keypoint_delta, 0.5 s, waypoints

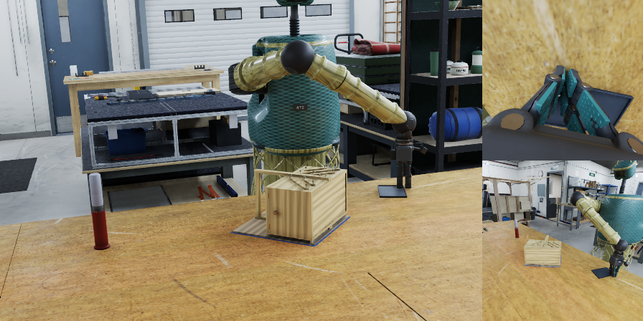R 585 605 2126, 2 100 0, -24 0 -97, 6. Base. Camera 626, -1 22 97, 100 5 0

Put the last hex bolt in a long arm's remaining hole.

R356419421593477463596475475 B500500500
